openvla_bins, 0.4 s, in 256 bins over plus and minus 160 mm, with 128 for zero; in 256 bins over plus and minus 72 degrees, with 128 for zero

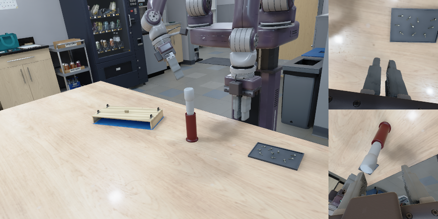R 55 -125 916, 46 89 7, 2 -9 100, 66. L 238 16 764, 10 92 39, 68 22 -70, 14. Base. Camera 487, -10 -92 -39

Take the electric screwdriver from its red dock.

137 134 114 121 76 131 179 128 128 128 128 128 128 39 128 128 128
